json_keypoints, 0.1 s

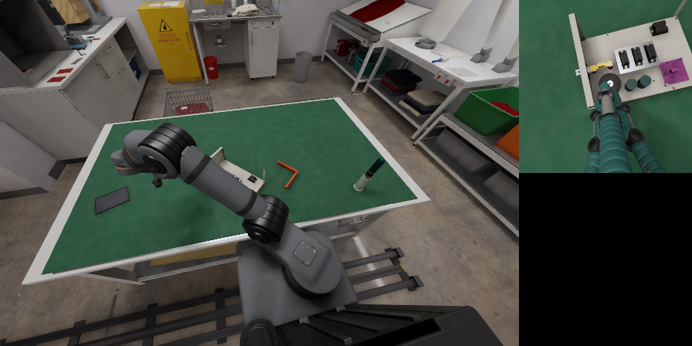R 547 317 152, 42 -46 -78, -36 -88 31, 9. Base. Camera 11 153 773, 58 -13 -80, -22 -98 0
{"arm": {"points": [496.3, 371.5, 246.3, 552.4, 329.5, 147.8, 541.9, 304.1, 156.9]}, "base": [0.0, 0.0, 0.000]}

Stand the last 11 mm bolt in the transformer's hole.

{"arm": {"points": [491.2, 364.8, 216.5, 561.4, 307.0, 137.0, 550.6, 285.5, 147.4]}, "base": [-0.1, 0.1, 0.000]}
